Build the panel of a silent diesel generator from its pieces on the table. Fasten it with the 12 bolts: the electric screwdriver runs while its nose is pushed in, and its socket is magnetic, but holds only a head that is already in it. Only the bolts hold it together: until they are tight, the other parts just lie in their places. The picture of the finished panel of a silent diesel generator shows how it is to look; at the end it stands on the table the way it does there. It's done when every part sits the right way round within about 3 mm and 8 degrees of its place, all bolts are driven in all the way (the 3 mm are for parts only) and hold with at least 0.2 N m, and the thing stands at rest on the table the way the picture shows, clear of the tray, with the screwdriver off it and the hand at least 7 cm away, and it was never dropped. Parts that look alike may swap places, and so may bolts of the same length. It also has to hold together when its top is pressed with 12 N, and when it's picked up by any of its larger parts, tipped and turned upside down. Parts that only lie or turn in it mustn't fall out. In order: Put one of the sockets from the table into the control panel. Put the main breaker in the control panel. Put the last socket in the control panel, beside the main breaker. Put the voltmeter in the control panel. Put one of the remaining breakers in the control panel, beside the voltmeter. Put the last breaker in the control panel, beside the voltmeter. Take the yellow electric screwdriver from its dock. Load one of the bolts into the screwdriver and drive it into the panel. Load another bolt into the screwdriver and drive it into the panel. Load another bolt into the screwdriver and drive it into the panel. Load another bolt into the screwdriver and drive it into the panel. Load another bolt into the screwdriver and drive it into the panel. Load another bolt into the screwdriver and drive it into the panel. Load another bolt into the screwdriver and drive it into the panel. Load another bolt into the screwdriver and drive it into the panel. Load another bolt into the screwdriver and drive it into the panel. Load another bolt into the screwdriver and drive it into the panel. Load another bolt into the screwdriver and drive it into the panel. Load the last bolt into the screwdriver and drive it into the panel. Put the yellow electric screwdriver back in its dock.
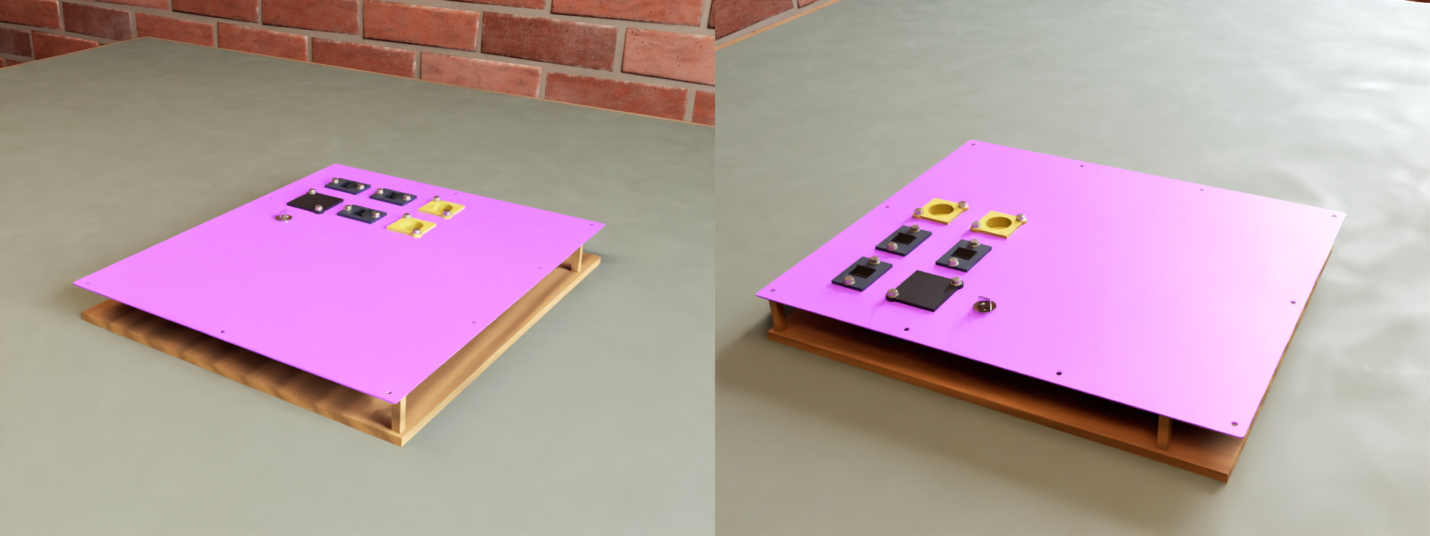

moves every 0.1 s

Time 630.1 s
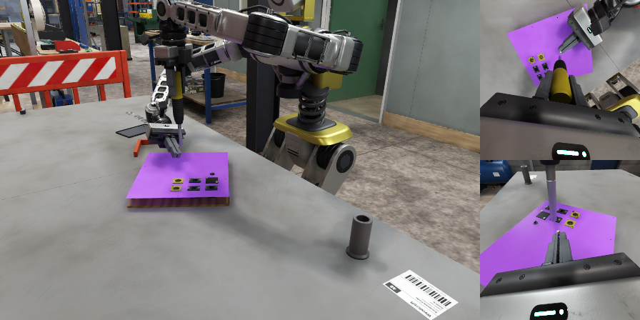C524 R457608502544536418418479447002e445560613 L461562501500600500546500589030e517519458

hold
hold
L500499500
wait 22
L499500501
L496502501
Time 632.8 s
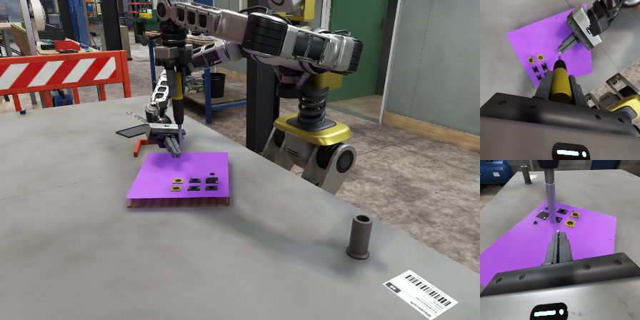C524 R458608502544536418418479447002e445560613 L461562501500600500546500589030e517519458

L494504502
L493505502
L494505501
R500499500 L496504500
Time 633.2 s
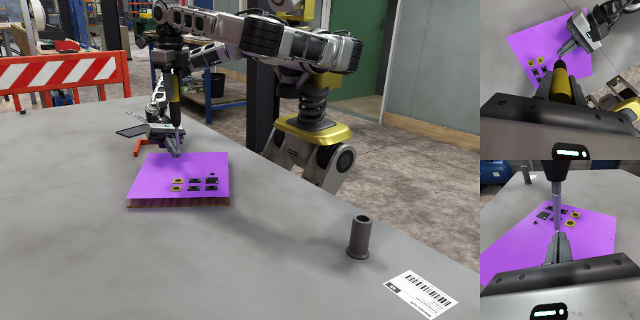C524 R457608502544536418418479447002e445560613 L458564502500600500546500589030e515521460

L499503500
L500503501
L501502501
hold
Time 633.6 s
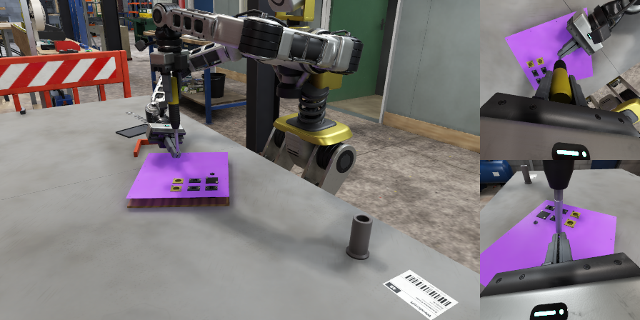C524 R457608502544536418418479447002e445560613 L457566502500600500546500589030e515521460

R500499500 L501500501
L501500501
R500499500501500498500 L501500501
R500500501504500494500
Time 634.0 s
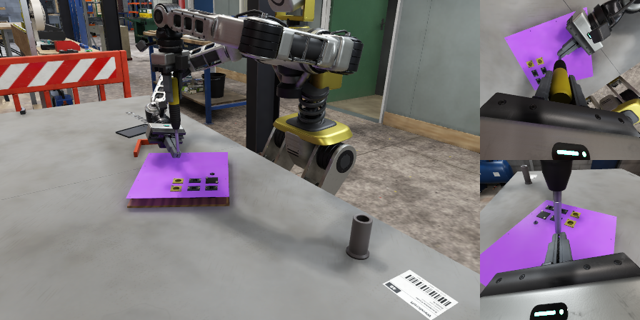C524 R458608502544536418418480447002e445560613 L458566503500600500546500589030e515521460

R501500501507500491500 L501500500
R501500501508500489500
R501500501508500490500
L500499500
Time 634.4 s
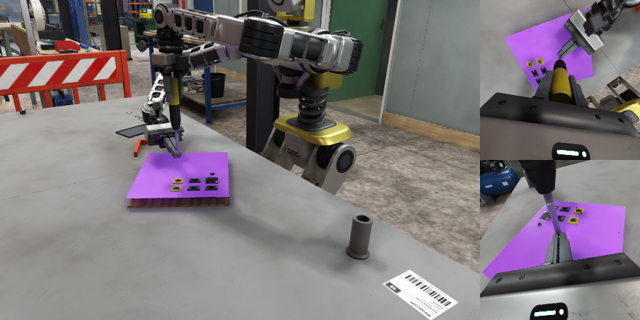C524 R458608502550538422416498445002e443557610 L458566503499600500546501589030e515521459

L500498500500493499500
L500498500500474499500
R500500501 L500499499500457500500
L500499499501449500500
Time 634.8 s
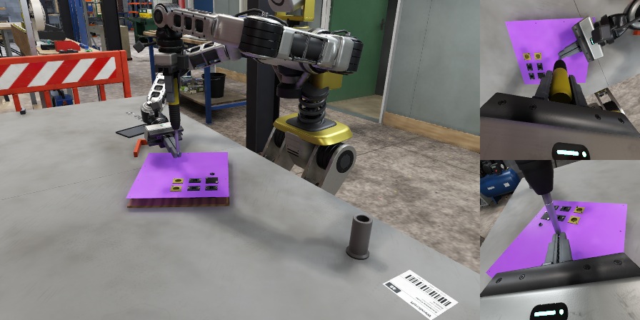C524 R458608503550538422416500445001e443557610 L458566502499600500513500599030e515521459

L500499499500448499500
L500499499500448499500
L500499499500461500500
L501499499500499500500
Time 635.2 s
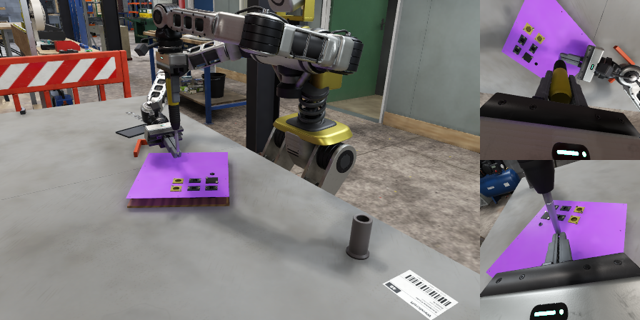C524 R458608503550538422416500445001e443557610 L458566502500600500447500585030e515519459

L500499500500534500500
L500499501500549499500
L500499501500552499500
R500500500 L500499502500552500500
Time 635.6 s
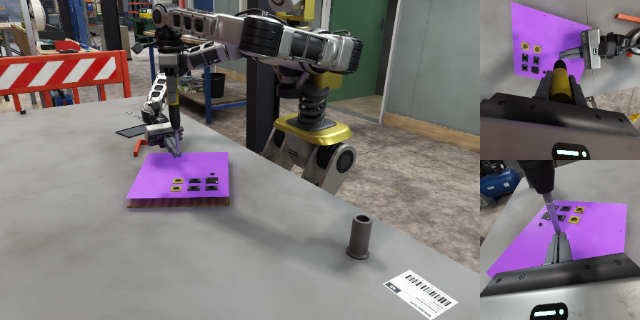C524 R458608503550538422416500445001e443557610 L458566502500600500494500600030e515521460

L500499502500546500500
L500499501500527500500
hold
hold
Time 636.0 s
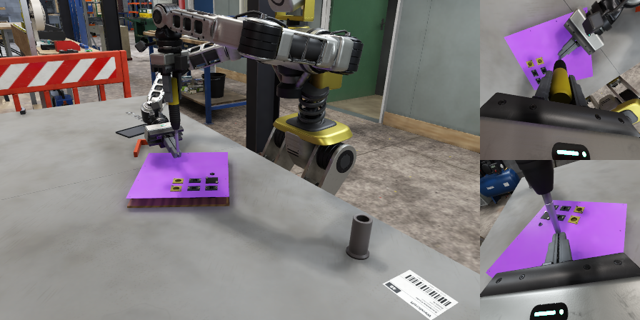C524 R458608503550538422416499445001e443557610 L458566503500600500545500589030e515522460

hold
hold
hold
R500500500500500499514
R500500500500500499510
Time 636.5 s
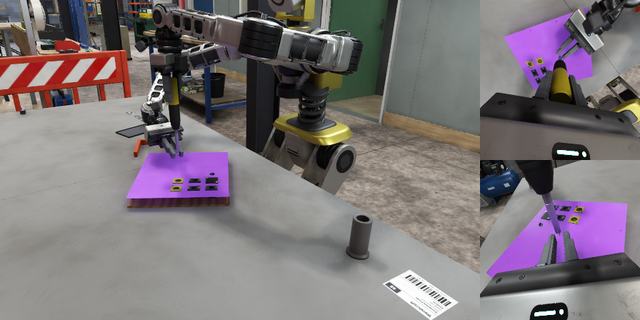C524 R458608503551538422416500445016e443557610 L457566503500600500545500589030e515522460

R500500500500500500500
L501499500500501500500
hold
hold
R500500500 L500498500
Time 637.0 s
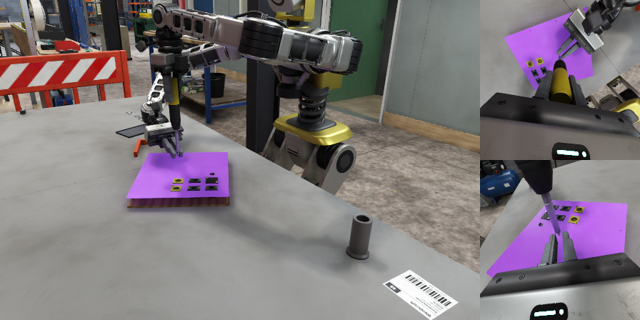C524 R458608503551538422416500445012e443557610 L458566502500600500546500589030e515522460

L500495500
L500492501
L500489501
L501492497
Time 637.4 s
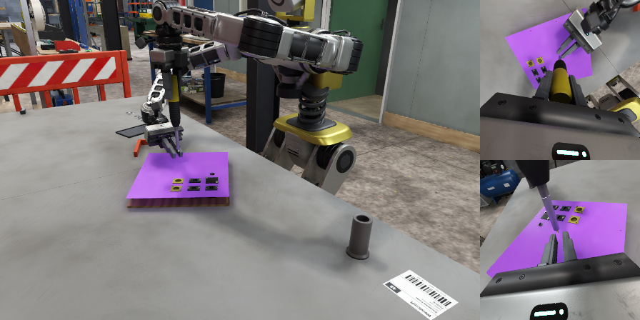C524 R458608503550538422416500445012e443557610 L458564503500600500546500589030e515520460

L502498491
L504505482
L506509472
L509513463
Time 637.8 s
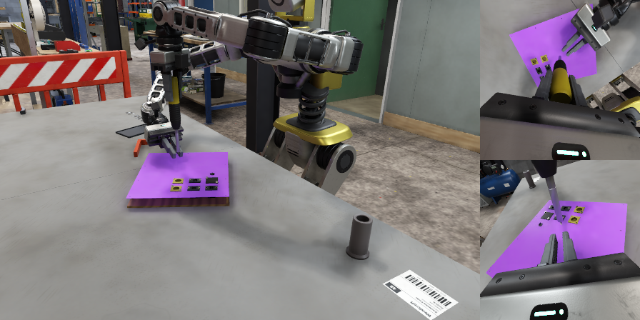C524 R458608503550538422416500445012e443557610 L459565496500600500546500589030e518522455

L511516458
L511518461
L509517470
L505514481
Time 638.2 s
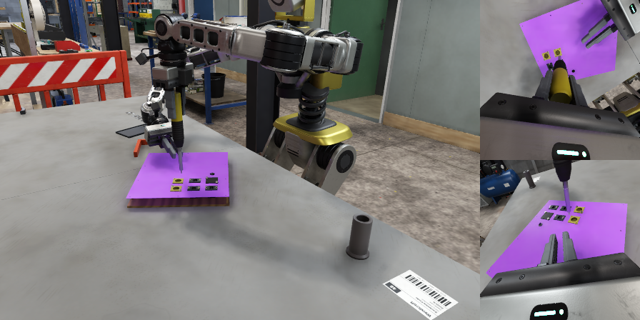C524 R458608502550538422416500445012e443557610 L463573480500600500546500589030e526526446

L502509491
L500505497
hold
hold
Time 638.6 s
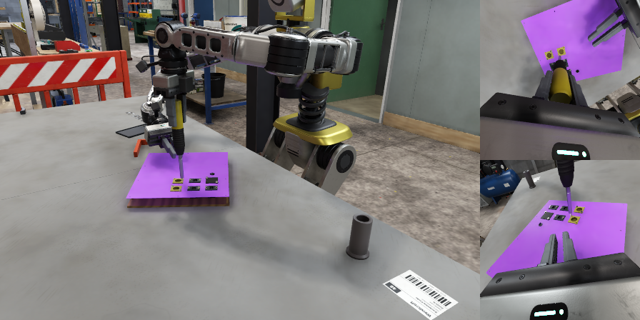C524 R458608503550538422416500445012e443557610 L464576477500600500546500589030e528528445

hold
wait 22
L499500500
L499501500
L499501500
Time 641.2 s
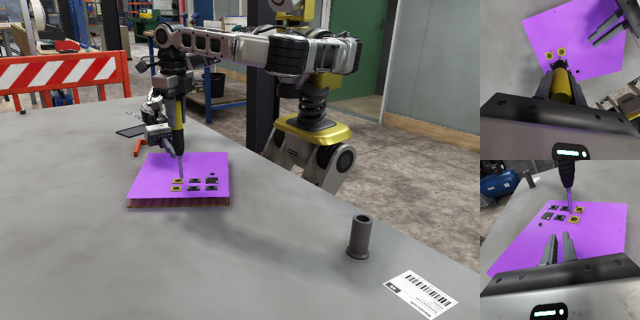C524 R458608503550538422416500445012e443557610 L463576477500600500546500589030e527528445

L499500500
L499500500
L500501500
hold
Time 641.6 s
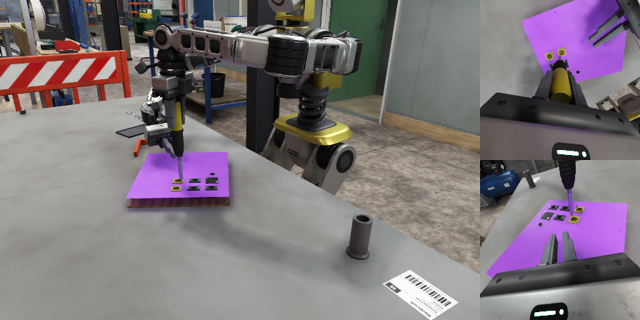C524 R458608503550538422416500445012e443557610 L463577477500600500546500589030e527528445

L501500499
L502500498
L501500499
L498500501
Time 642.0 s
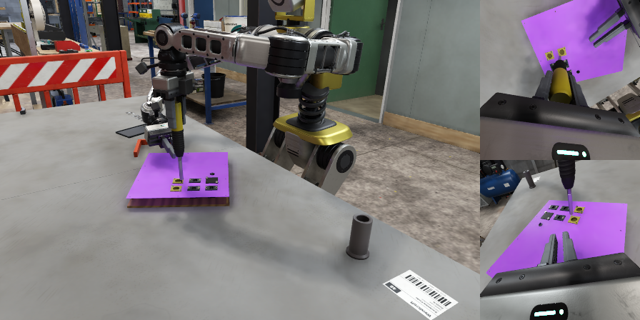C524 R458608502550538422416500445012e443557610 L463577477500600500546500589030e528529445

hold
L500500500
hold
L501500500
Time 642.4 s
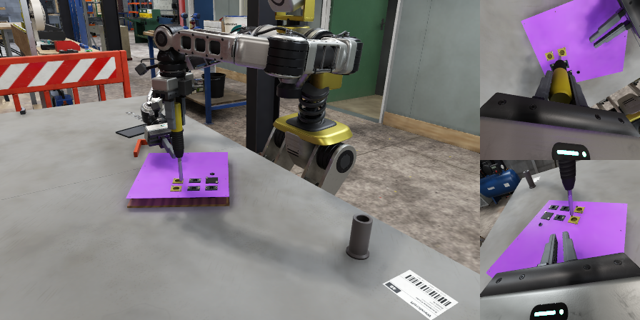C524 R458608503550538422416500445012e443557610 L463577477500600500546500589030e527529445

L501500501
hold
hold
hold
hold
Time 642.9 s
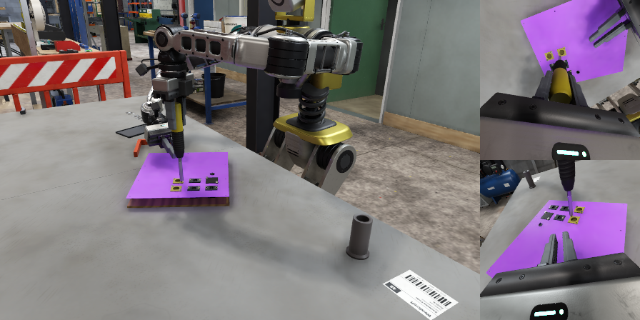C524 R458608503550538422416500445012e443557610 L463578477500600500546500589030e527529445

hold
hold
R499500503500500501497
R497500508501500504507
R492501517502499508500
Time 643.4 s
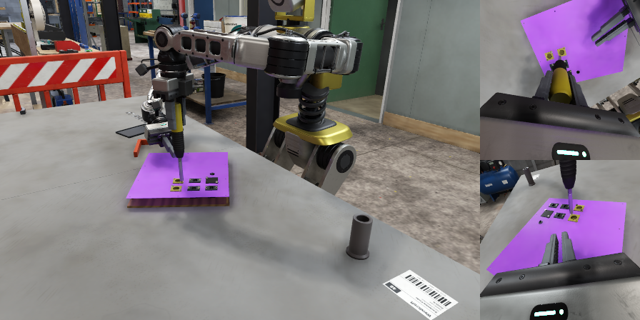C524 R458608504550540423416498445009e443556611 L463578477500600500546500589030e527529445

R485502528502499513500 L500500500
R481504539503498517500 L500501500
R477504546505498520500
R475504550506497522500
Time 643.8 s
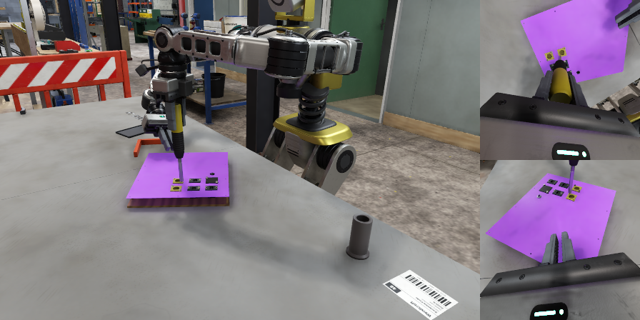C524 R449610522538556427421479443009e445549623 L463578477500600500546500589030e528529445

R474504550506496522500
R474504550507494521500e513479531
R474503551508494521500
R474503552508494521500
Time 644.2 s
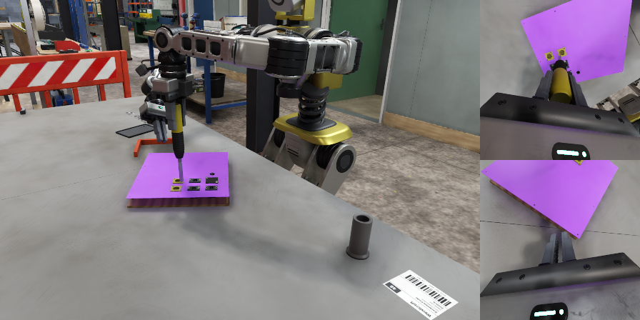C524 R438611544522573436435462434009e451540637 L463578477500600500546500589030e528529445

R475504553509493520500
R474503552510492520500
R474502551511492520500
R474502550511492519500
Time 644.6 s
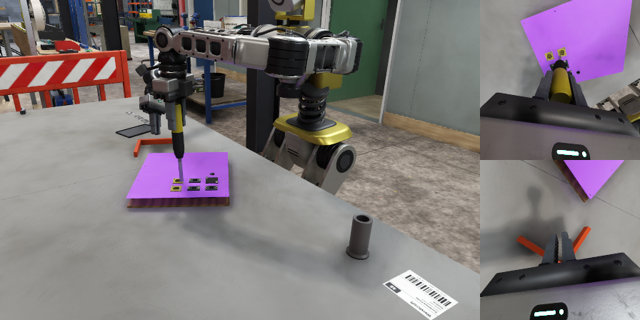C524 R427612566505586449456457422009e460538649 L463578477500600500546500589030e528529445

R474502550512492518500
R473502551513491517500
R472502551513491517500
R473502552514491516500
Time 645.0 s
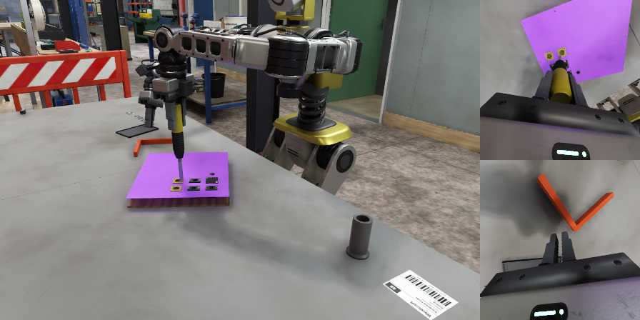C524 R417613585490593463474462411009e468537656 L463578477500600500546500589030e528529445

R474501553515490516500
R474501553515490515500
R474501553516491514500e514503509
R476503551516491513500 Le501498500
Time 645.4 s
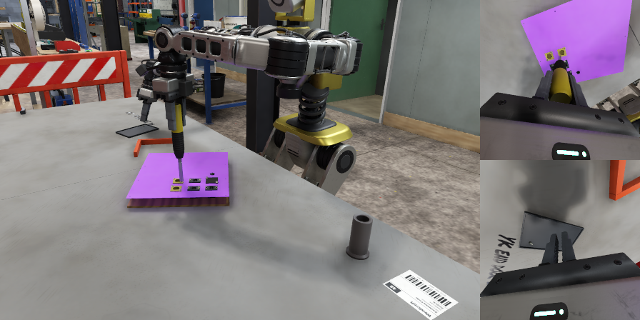C524 R405614611472595484497483402009e474537660 L463578477500600500546500589030e528529445

R477504547515492512500
R481506538513493509500
R487510527509495506500
R492512515505498503500
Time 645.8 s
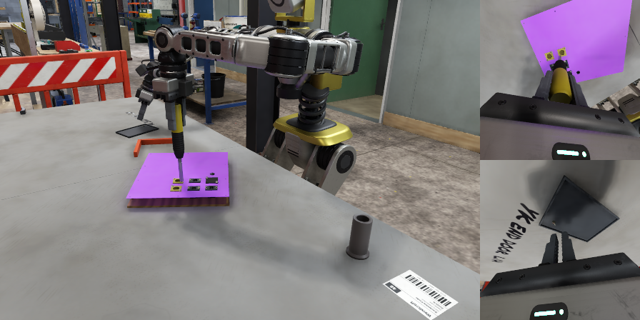C524 R398617625462592496507499400009e476537661 L463578477500600500546500589030e528528445

R497510507
R499506501501500501500
R500503500
hold
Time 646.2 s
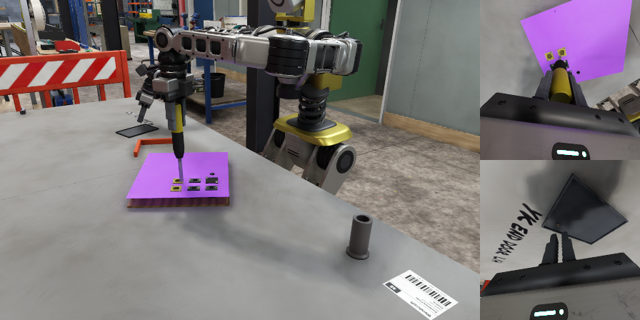C524 R397619626461592498507501400009e475537660 L463578477500600500546500589030e528528445

hold
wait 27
R500501500 L501501501
R501503500 L501502501
R501506500 L500504501
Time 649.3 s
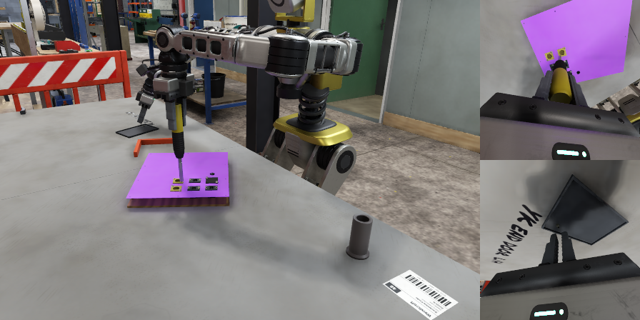C524 R398620626461592498507500400009e475537660 L463578477500600499546501589030e528528445

R500508500 L500505500
R500509500 L500506500
R501508500500501500500
R501506500
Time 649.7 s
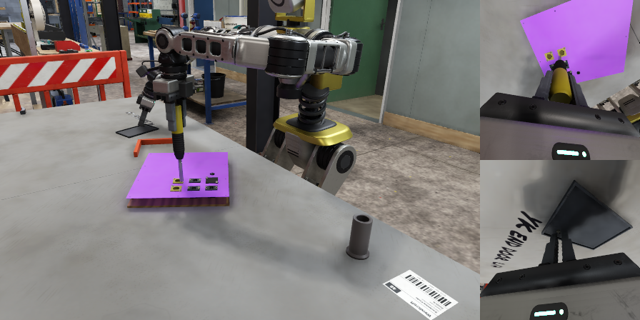C524 R398623626461592498506500400009e473537660 L463579477500600499546500589030e528529445

R500504500 L500504500
hold
R500501499500500500491
L500505500
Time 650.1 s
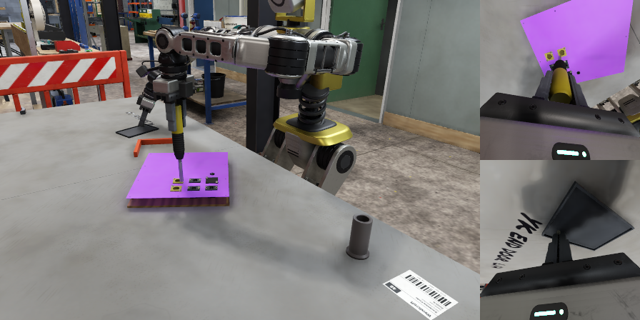C524 R398624626460592498506500400001e473537659 L463579477500600499546500589030e528529445

R500501499
hold
hold
R500498500
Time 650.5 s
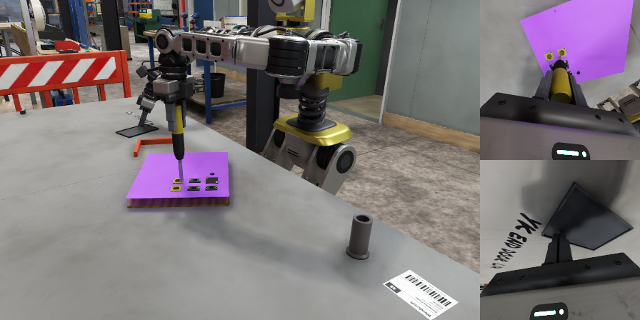C524 R398624626461592498506500400002e473537659 L463579477500600500546500589030e528529445

R500494500
R499486498499500499500
R500478496
R504476489497502498500
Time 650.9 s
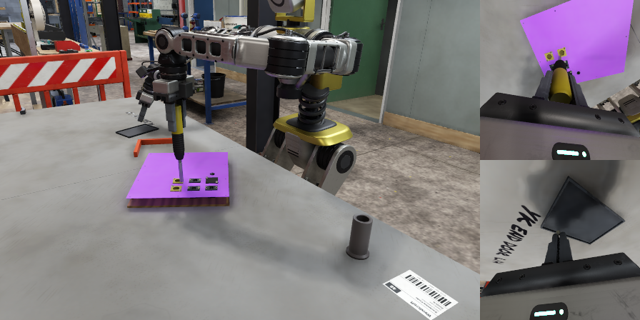C524 R398619625461592497506499400002e475537661 L463579477500600500546500589030e528529445

R509479480494504496500 L500504500
R514485469490506494500
R519492460487507492500 L500505500
R522497453485508490500
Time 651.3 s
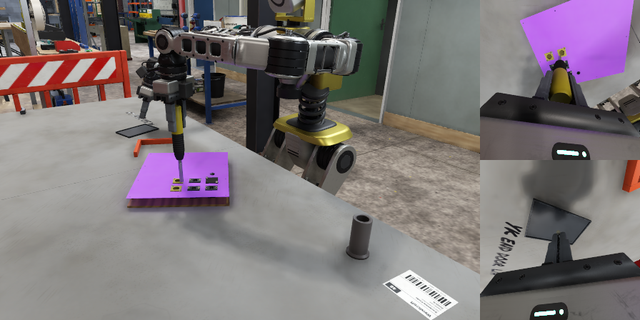C524 R405612610469594485496483402002e476536661 L463579477500600500546500589030e528529445

R524500450485509488500 L500505500
R525501448486509487500
R526500447486509487500
R525500448486509487500 L500505500
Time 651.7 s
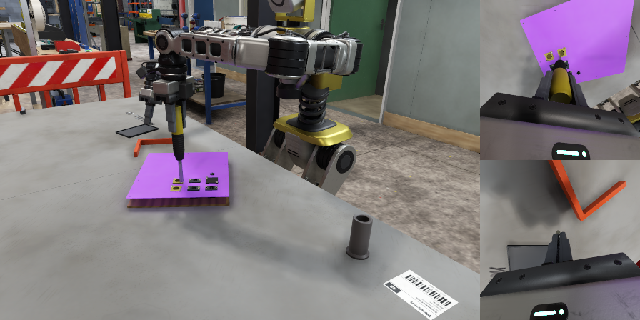C524 R416612588484594469478465409002e470537658 L463579477500600500546500589030e528529445

R524500450487508486500
R522499450487508485500
R522498449488509485500
R523498449489508485500e480501481
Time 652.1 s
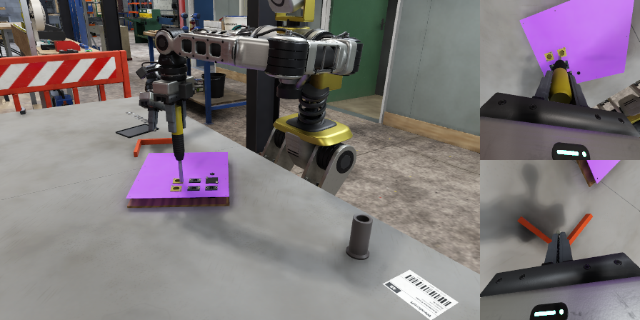C524 R425611567498588453458457420002e463539652 L463579477500600500546500589030e527529445

R524497448489508484500
R524497449490508484500 L500505500
R524498451490507483500e481506477
R523496451490506482500
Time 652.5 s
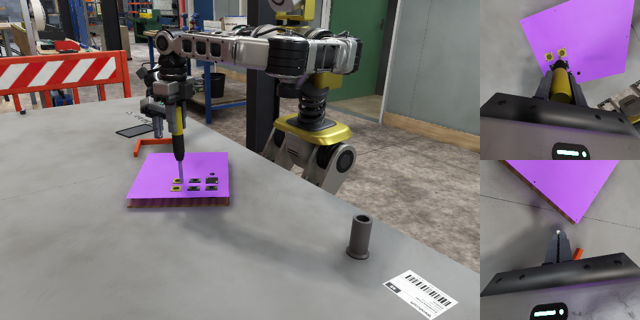C524 R434610548511580442442458431002e454540642 L463580477500600500546500589030e527529445

R522495451491506482500
R523496451492506482500 L500504500
R523496451493506482500
R521497454494505483500
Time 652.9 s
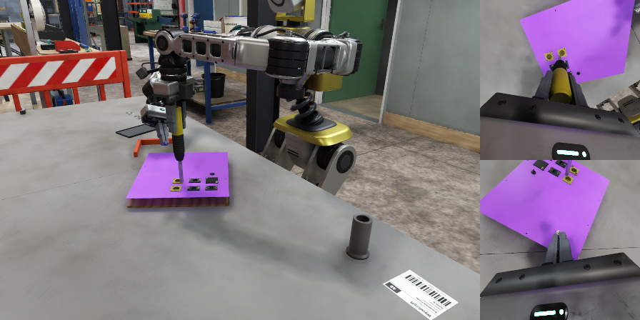C524 R445608524527566430424470442002e447545630 L463580477500600500545500589030e528529445

R519498460494504484500
R515499470496503488500
R509499481497502492500
R504499490498501496500
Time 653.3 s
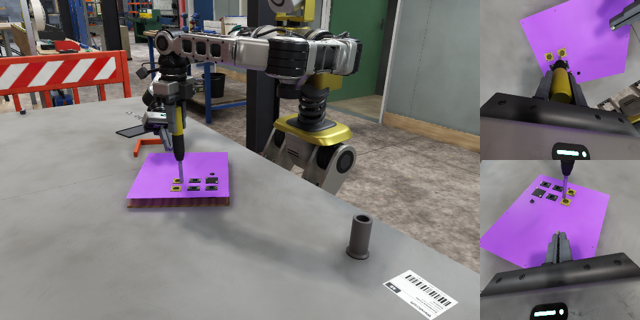C524 R450607513534557425418479447002e444551621 L463580477500600500546500589030e527529445

hold
hold
R500500500
hold
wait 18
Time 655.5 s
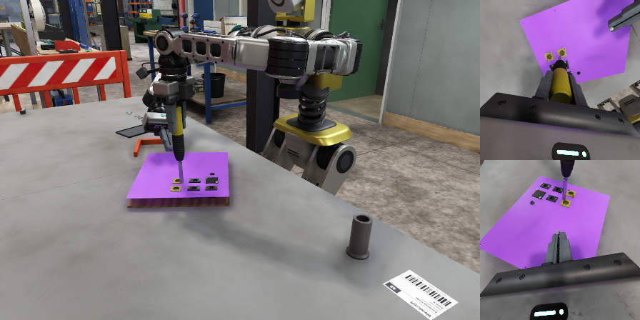C524 R450607513534557425418479447002e444552620 L463580477500600500546500589030e527529445

L500501500
L500497500
L500494500
L500492500
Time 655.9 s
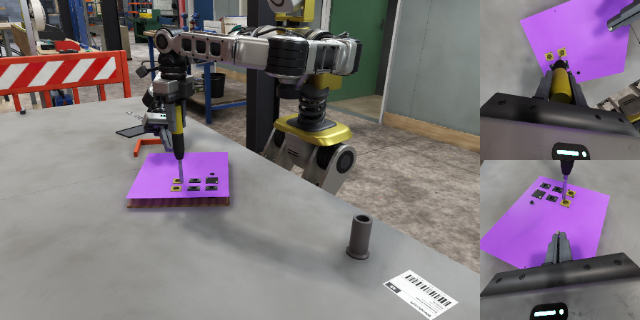C524 R450608512534557425418479447002e444552620 L463579477500600500546500589030e528529445

L500488501
L499487505
L496484513
L493480523
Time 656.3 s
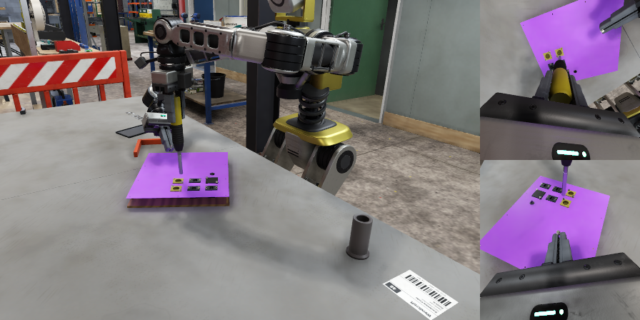C524 R450607512534557425418479447002e444551620 L462572481500600500546500589030e526526446

L489479535
L486480544
L484479549
L484481548
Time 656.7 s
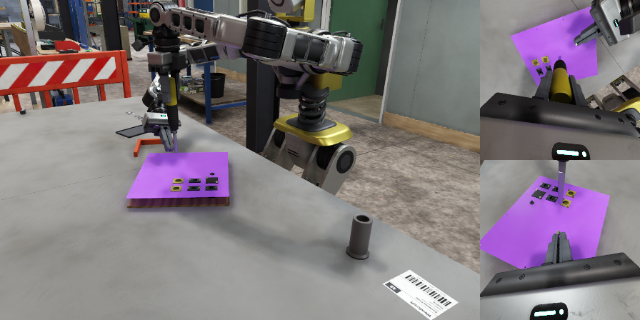C524 R450607512534557425418479447002e444551620 L456564499501600500546500589030e516521458

L487486542
L491493533
L495497521
L497500510
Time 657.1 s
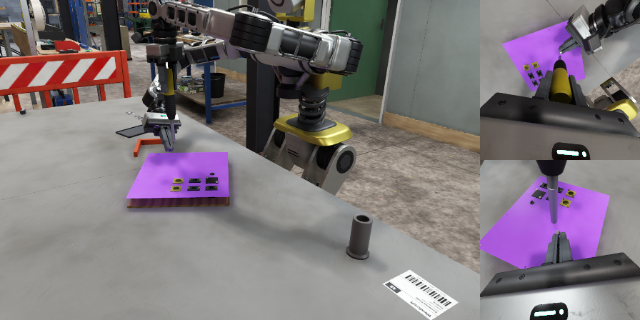C524 R450607513534557425418479447002e444551620 L453561512500600500546500589030e510519468

L499501503
hold
hold
hold
hold
hold
L500499500
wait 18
L500500500
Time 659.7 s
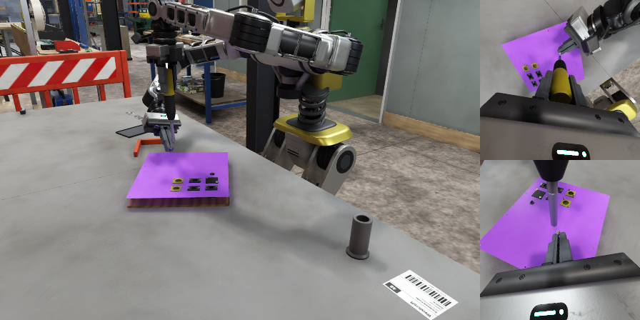C524 R450607512534557425418479447002e444552620 L453562512500600500546500589030e509519469

L497502501
L495504501
L495505501
L496505501
